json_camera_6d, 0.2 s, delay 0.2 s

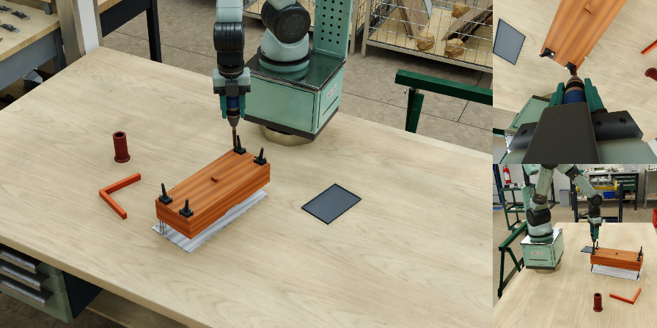R -35 -139 1816, 3 79 62, -100 5 -1, 37. Camera 1239, 0 -80 -61
{"arm": {"position": [-0.035, -0.139, 1.816], "rotation": [0.036, 0.615, -0.788, -0.999, 0.047, -0.009], "gripper": 0.037}}

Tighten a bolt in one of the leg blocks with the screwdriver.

{"arm": {"position": [-0.035, -0.134, 1.819], "rotation": [0.036, 0.614, -0.788, -0.999, 0.047, -0.009], "gripper": 0.027}}
